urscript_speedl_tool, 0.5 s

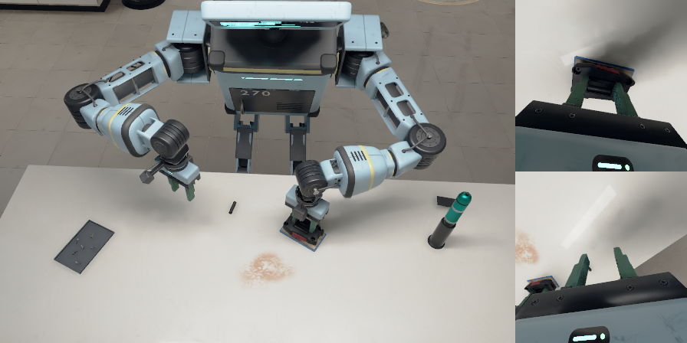R -209 922 682, 0 100 0, -82 0 57, 46. L 129 1027 646, 0 100 0, 82 0 -57, 46. Base. Camera 1073, 0 78 63, 100 0 0

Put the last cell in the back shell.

speedl(in_tool([0.000, 0.000, 0.000, 0.00, 0.00, 0.00]), a=5) # right
rq_move(149) # right
speedl(in_tool([-0.006, -0.023, -0.052, 0.00, 0.00, 0.13]), a=5) # left
rq_move(129) # left
set_base([0.000, 0.000, 0.000])
